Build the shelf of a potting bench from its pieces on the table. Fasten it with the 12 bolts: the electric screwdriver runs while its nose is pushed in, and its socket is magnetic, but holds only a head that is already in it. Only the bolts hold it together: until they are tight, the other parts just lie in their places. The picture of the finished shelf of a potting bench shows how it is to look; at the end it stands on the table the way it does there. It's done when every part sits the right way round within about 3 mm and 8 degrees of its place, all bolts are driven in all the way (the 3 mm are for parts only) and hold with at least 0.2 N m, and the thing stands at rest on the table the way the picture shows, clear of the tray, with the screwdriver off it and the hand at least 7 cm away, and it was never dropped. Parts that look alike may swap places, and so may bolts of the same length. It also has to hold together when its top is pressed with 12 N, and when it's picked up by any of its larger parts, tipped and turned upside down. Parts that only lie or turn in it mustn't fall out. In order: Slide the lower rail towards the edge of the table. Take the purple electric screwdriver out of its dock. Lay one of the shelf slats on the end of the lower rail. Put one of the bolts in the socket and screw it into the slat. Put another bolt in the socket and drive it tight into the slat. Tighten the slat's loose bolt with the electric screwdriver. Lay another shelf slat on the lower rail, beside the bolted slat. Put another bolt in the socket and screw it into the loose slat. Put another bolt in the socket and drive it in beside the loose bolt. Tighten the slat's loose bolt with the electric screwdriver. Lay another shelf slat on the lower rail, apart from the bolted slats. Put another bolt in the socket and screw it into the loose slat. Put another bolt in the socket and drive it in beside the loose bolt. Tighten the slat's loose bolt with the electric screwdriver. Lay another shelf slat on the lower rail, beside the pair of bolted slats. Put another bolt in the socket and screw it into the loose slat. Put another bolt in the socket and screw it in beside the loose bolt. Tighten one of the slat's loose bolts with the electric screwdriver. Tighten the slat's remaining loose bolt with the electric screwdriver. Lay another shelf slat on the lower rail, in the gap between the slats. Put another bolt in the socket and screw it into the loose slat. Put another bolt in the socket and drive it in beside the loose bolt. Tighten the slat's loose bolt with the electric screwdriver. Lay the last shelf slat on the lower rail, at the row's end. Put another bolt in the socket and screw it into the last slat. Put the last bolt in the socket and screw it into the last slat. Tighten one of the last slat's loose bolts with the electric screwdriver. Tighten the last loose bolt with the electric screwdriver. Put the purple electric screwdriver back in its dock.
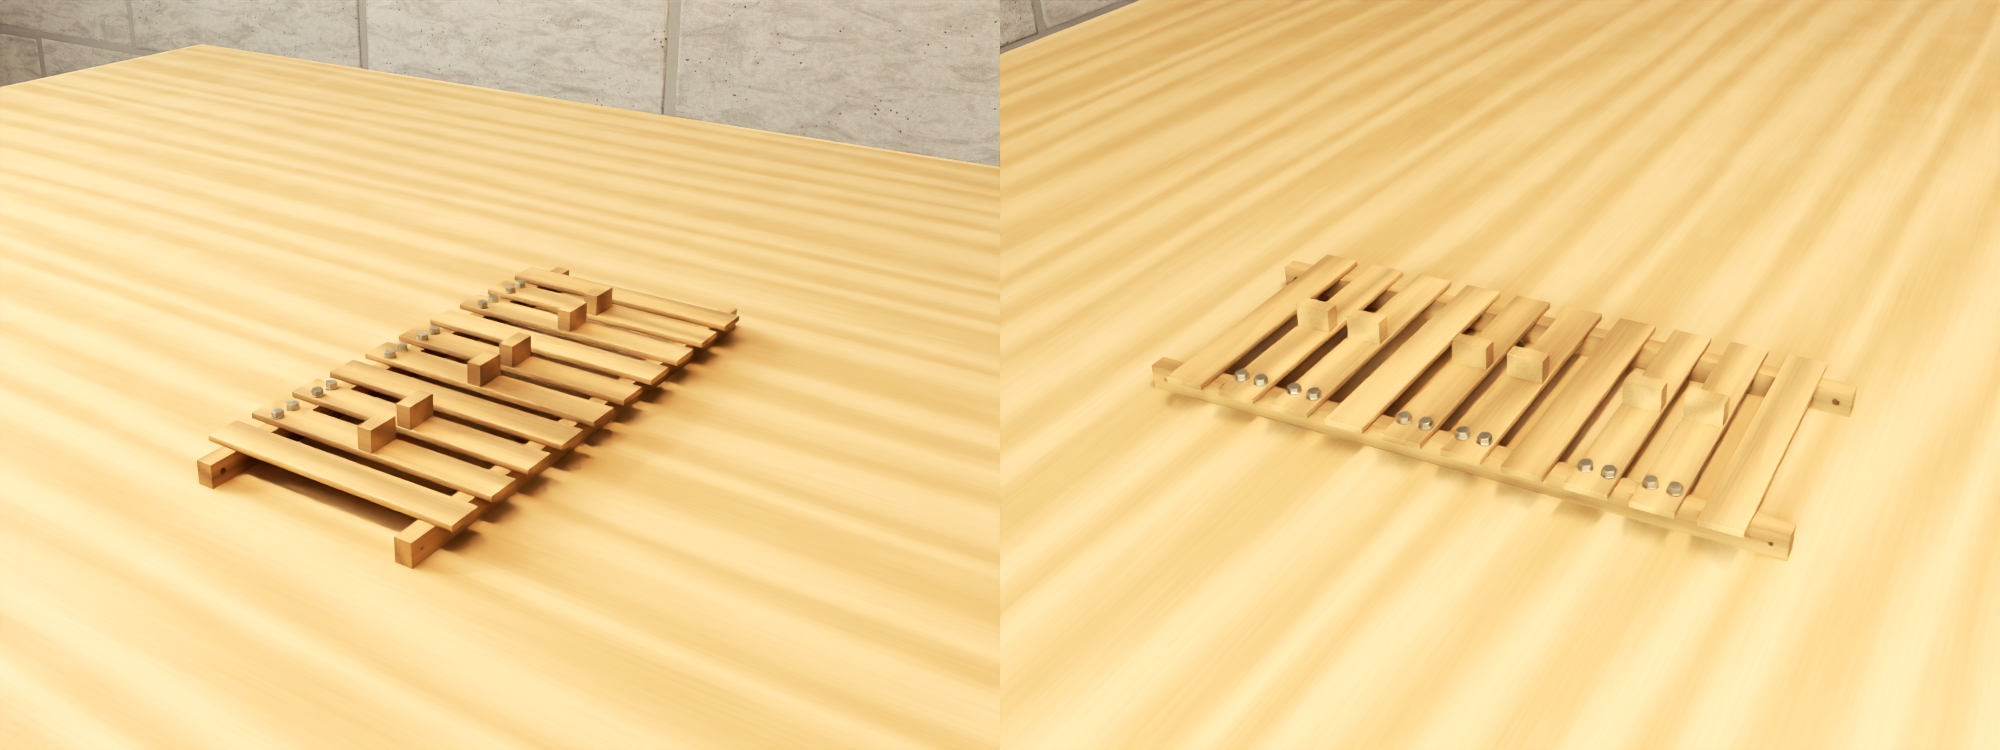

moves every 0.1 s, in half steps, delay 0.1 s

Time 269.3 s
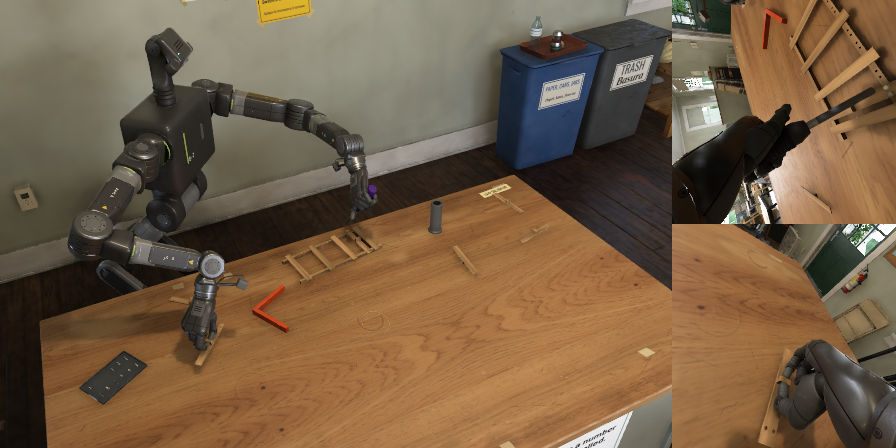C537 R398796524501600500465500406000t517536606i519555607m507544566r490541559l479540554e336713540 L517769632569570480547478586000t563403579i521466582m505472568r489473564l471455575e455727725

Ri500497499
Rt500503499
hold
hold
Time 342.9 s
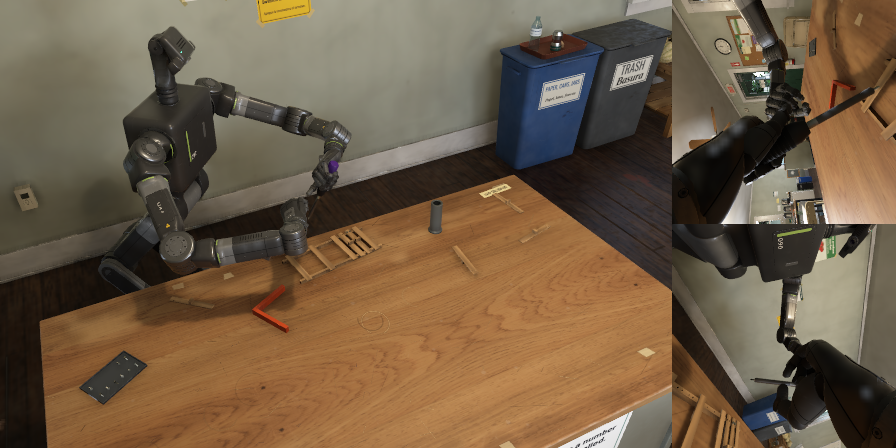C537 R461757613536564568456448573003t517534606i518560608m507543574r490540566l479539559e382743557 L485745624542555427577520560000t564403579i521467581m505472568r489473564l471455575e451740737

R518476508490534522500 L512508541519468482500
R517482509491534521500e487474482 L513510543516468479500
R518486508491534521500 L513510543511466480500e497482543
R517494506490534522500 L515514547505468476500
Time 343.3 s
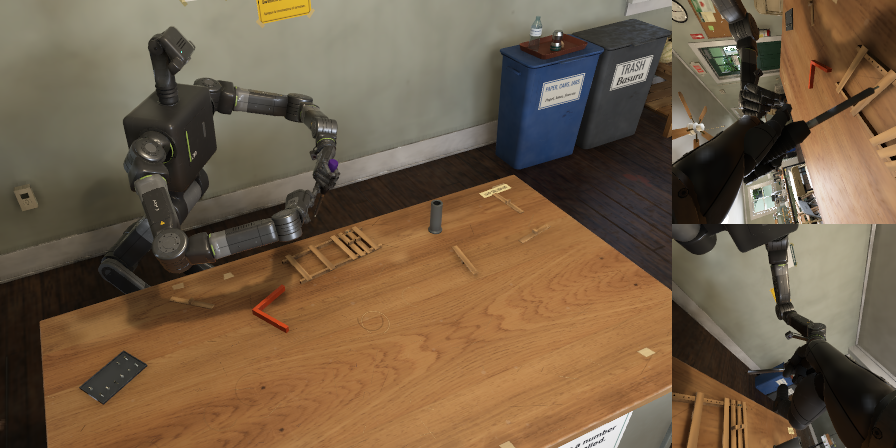C537 R465754614539574555482448584003t517534606i518560608m507543574r490540566l479539559e380738554 L489748632563555445564503577000t564403579i521467581m505472568r489473564l471455575e453732747

R517500506490534522500 L515518549499470475500
R516506507490532522500 L518522554493474472500
R517512506490532522500 L519522556487476470500
R517520506490534522500 L518528552487482473500
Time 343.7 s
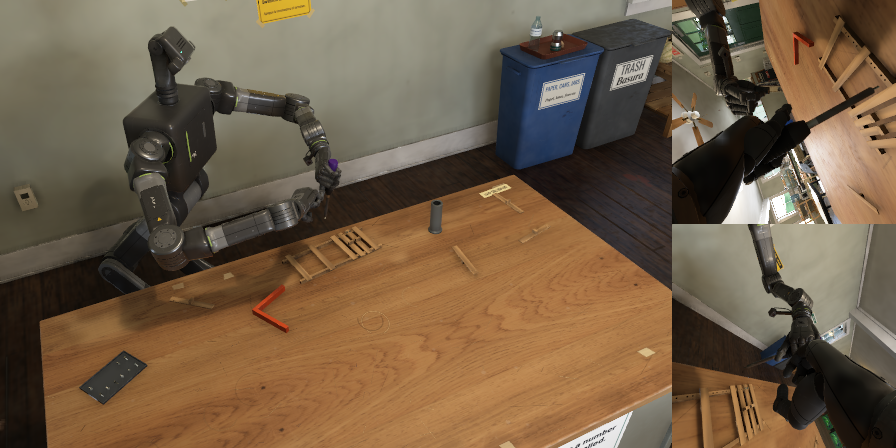C537 R469755614537584540509454588003t517534606i518560608m507543574r490540566l479539559e378733551 L493752642581541458548495588000t564403579i521466581m505472568r489473564l471455575e449736756

R517526506490534522500 L515536542489488477500
R518532508490534522500 L507540524494494485500e468544516
R520538507490534522500 L500538507
R523544508490534522500 L497522499
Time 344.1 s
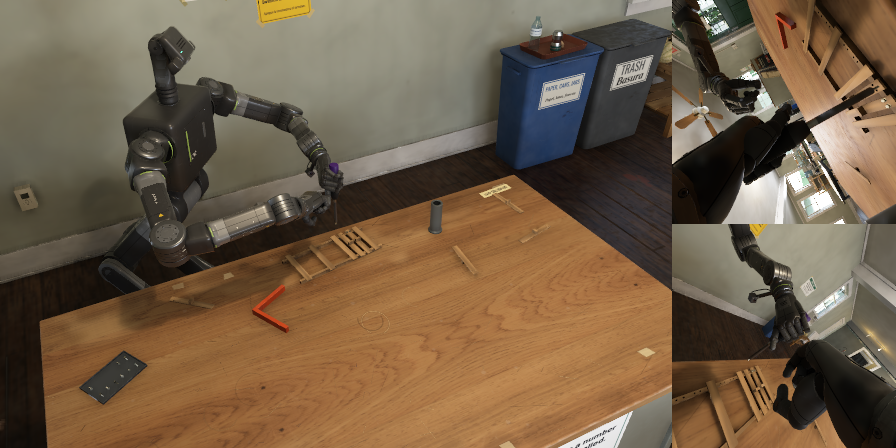C537 R472761615531592526536463586003t517534606i518560608m507543574r490540566l479539559e380730551 L496759649589527462541495591000t564403579i521467580m505472568r489473564l471455575e441748762

R524550505491534521500
R522556506491534524500
R521564504491534524500e534492515
R519570505490532522500
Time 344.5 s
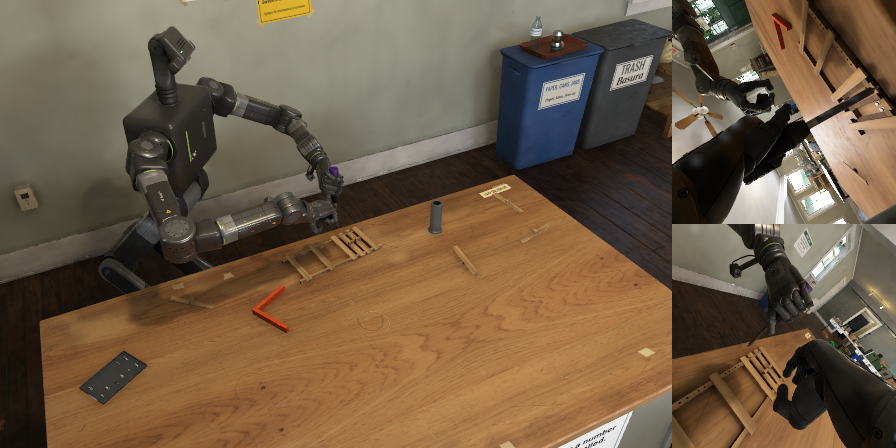C537 R477772615520597514560476577003t517534606i518560608m507543574r490540566l479539559e385728553 L496761648589527462540495591000t564403579i521467580m505472568r489473564l471455575e440750762

R521578504490534522500
R520580507490532522500 L498496501498500501500
R519578505489532520500
R516562504491526517500
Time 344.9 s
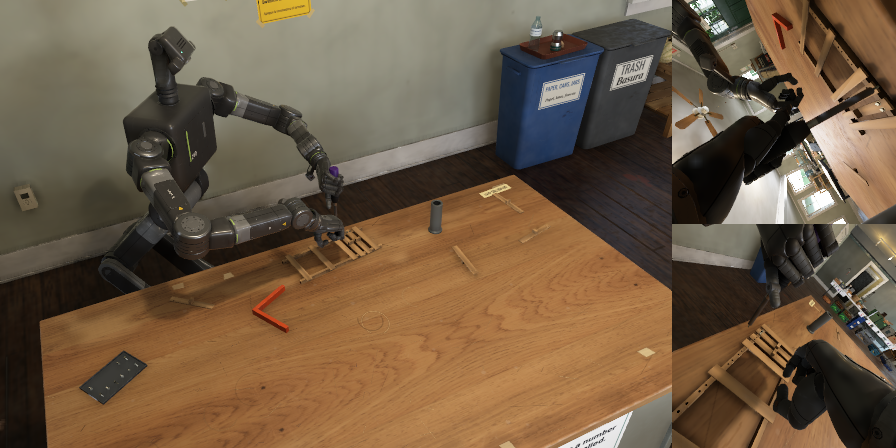C537 R480788615506600505578492563003t517534606i518560608m507543574r490540566l479539559e392729557 L496761648589527462540495591000t564403579i521467580m505472568r489473564l471455575e440750762

R511542503494520510500
R505520501497510506500
R498508501
R498498501
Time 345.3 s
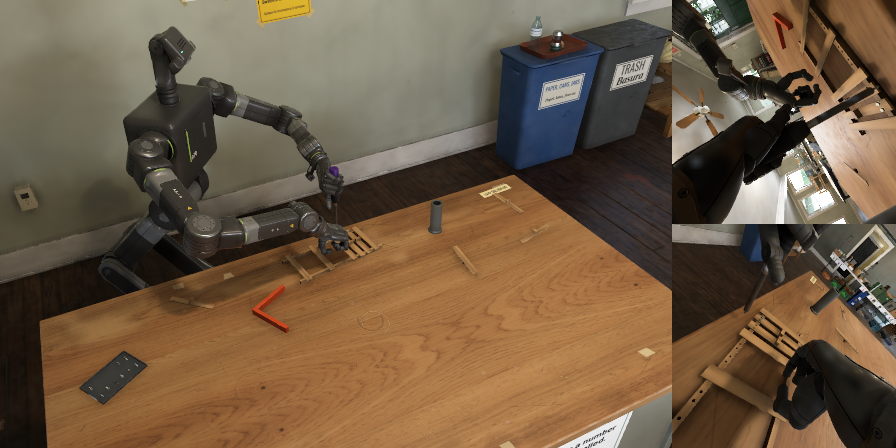C537 R482796615499600501585500553003t517534606i518560608m507543574r490540566l479539559e397732562 L496761648589527462540496591000t564403579i521467580m505472568r489473564l471455575e439751762

hold
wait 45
L499496498
L501498490
L505498481
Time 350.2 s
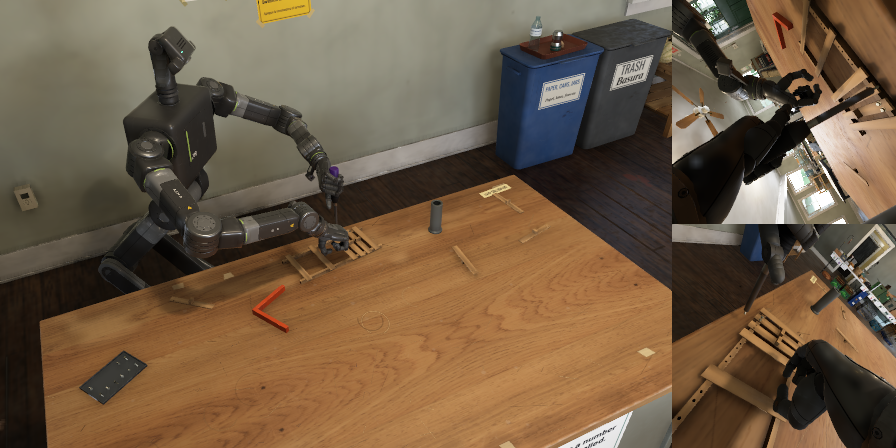C537 R482796615499600501584500554003t517534606i518560608m507543574r490540566l479539559e398732562 L496761648589527462540496591000t564403579i521467580m505472568r489473564l471455575e439751762

L507498475
L507496475
L505496476
L503496482e510494481
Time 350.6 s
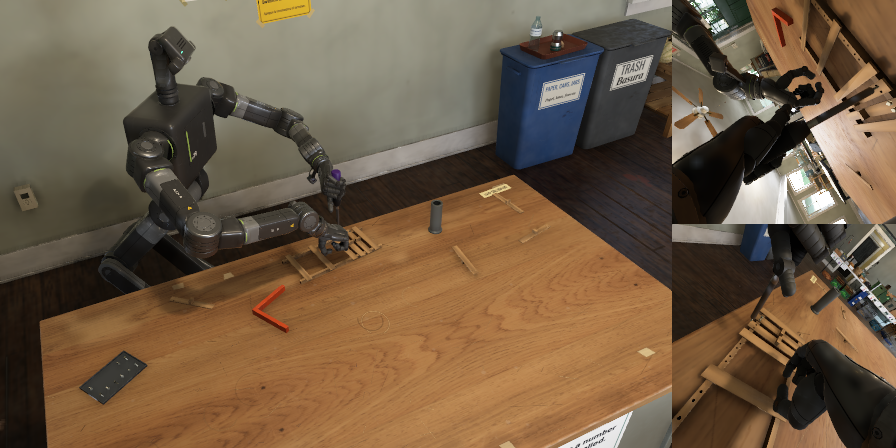C537 R482796615499600501584500553003t517534606i518560608m507543574r490540566l479539559e398732562 L498761643589527462540495591000t564403579i521467580m505472568r489473564l471455575e441751757

L501496490
hold
hold
hold
hold
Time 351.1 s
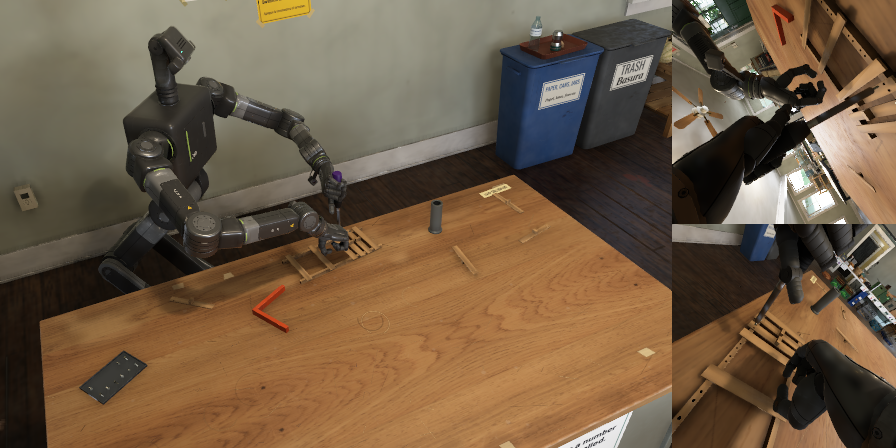C537 R482796615499600501584500554003t517534606i518560608m507543574r490540566l479539559e398732562 L499761641589527462540496591000t564403579i521467580m505472568r489473564l471455575e442751755

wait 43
L498498501
L499502498
L501508497
L499508498
L498504501
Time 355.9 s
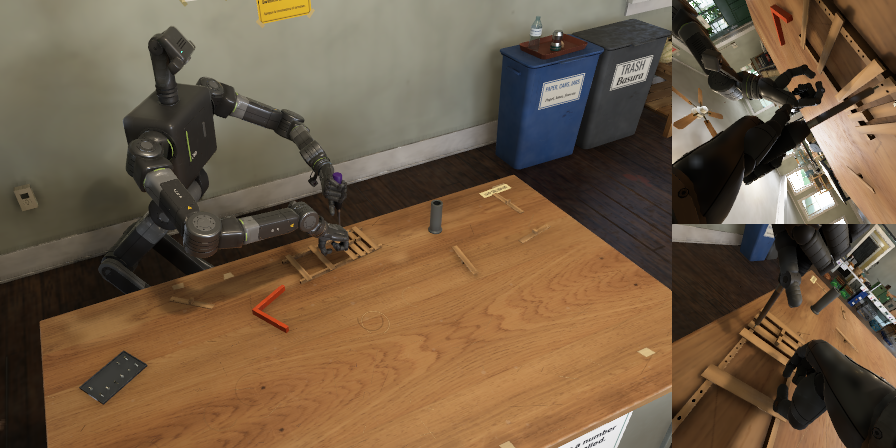C537 R482796615499600501584500554003t517534606i518560608m507543574r490540566l479539559e398732562 L499763641589527462540496591000t564403579i521467580m505472568r489473564l471455575e442752754

L498502501
hold
L498500501
hold
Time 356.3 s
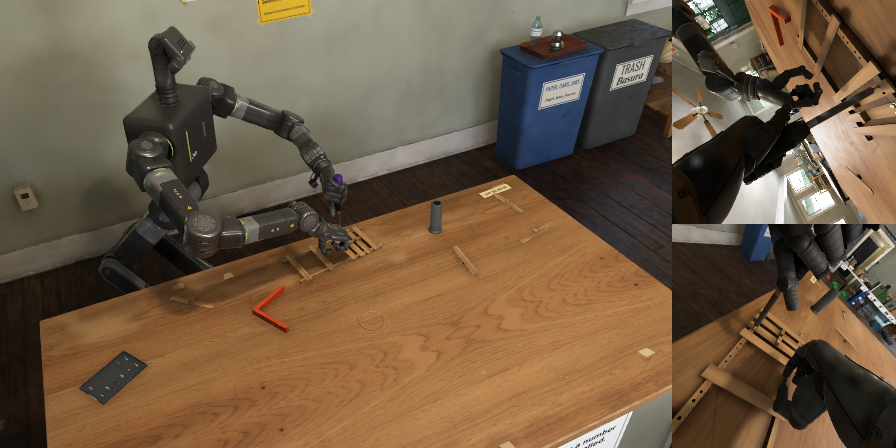C537 R482796615499600501584500554003t517534606i518560608m507543574r490540566l479539559e398732562 L499764641589527462540496591000t564403579i521467580m505472568r489473564l471455575e441752754

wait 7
L498498504
hold
L498500504
L497502502
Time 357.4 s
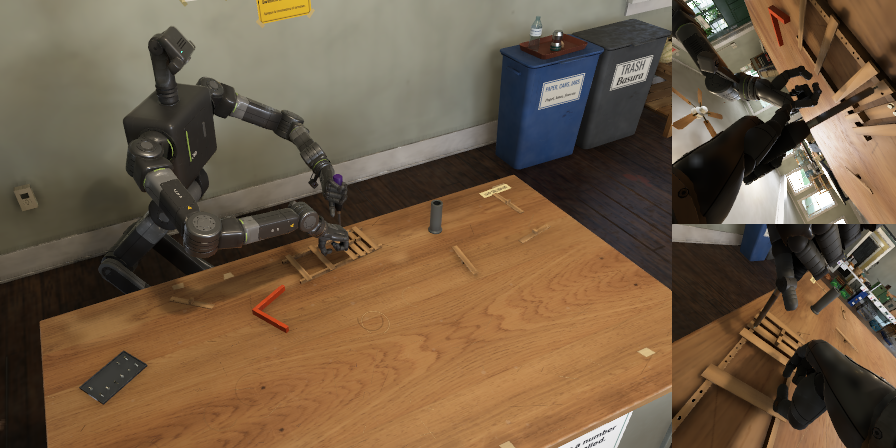C537 R482796615499600501584500554003t517534606i518560608m507543574r490540566l479539559e398732562 L499764641589527462540496591000t564403579i521467580m505472568r489473564l471455575e441752754

L498504501e495510496
L500504500
hold
hold
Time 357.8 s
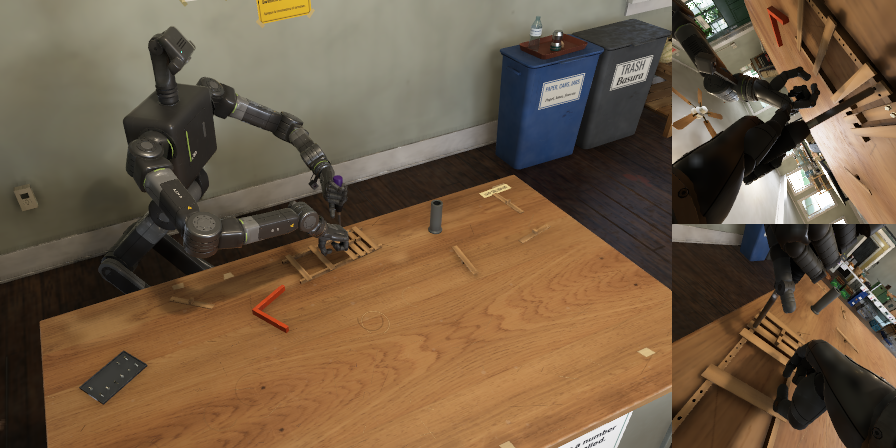C537 R482796615499600501584500554003t517534606i518560608m507543574r490540566l479539559e398732562 L499765641589527462540496591000t564403579i521467580m505472568r489473564l471455575e440754754

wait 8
L499500498
L500500500
hold
L499500503
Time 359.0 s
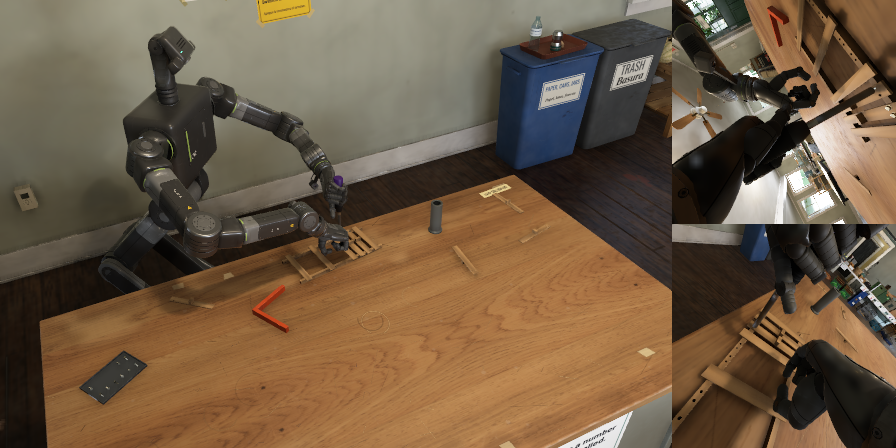C537 R482796615499600501584500554003t517534606i518560608m507543574r490540566l479539559e398732562 L499765641588527462540495591000t564403579i521467580m505472568r489473564l471455575e441754753

L498500504
L495500503
hold
L495500499
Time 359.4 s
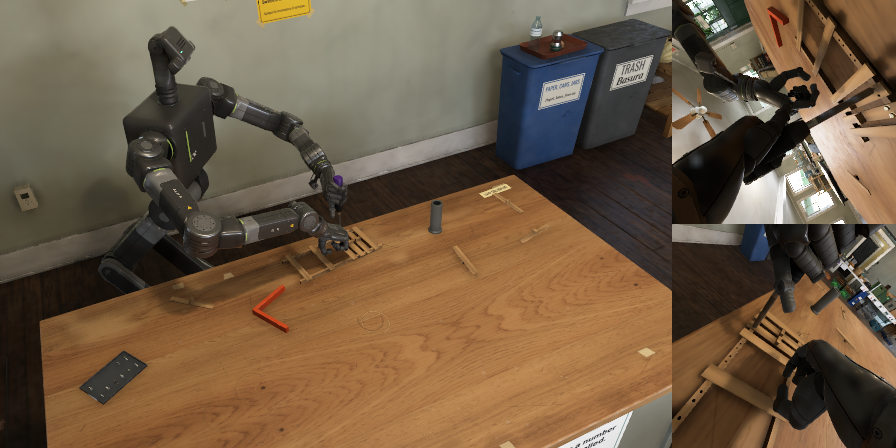C537 R482796615499600501584500554003t517534606i518560608m507543574r490540566l479539559e398732562 L499765641588527462540496591000t564403579i521467580m505472568r489473564l471455575e440754754

L498500497
hold
L501500497
L503500501
